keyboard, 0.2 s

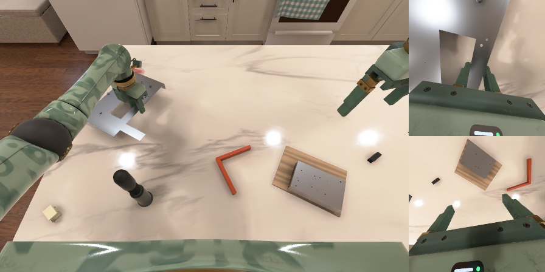R 351 304 271, 0 100 0, -97 0 -26, 110. L -249 541 463, 1 100 0, 87 -1 -50, 30. Base. Head 0 58. Camera 602, 0 85 53, 100 0 0

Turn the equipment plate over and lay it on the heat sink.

L> d15 r30 s10 l5 x30
